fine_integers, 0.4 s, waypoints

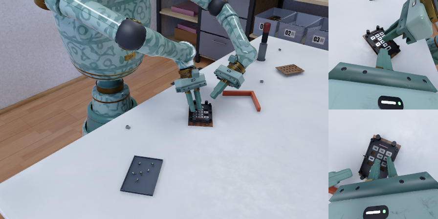R 455 47 798, 44 -15 -89, -33 -95 0, 20. L 478 131 825, -15 -80 -58, -98 18 0, 0. Base. Camera 1016 -773 1446, -55 62 -55, 75 66 0
45512,4678,79818,29381,-4934,7266,2035,47821,13112,82506,14743,-17728,7572,0,0,0,0

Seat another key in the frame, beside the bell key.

45500,4617,79473,29374,-5053,7066,2035,47820,13112,82506,14743,-17729,7572,0,0,22,0
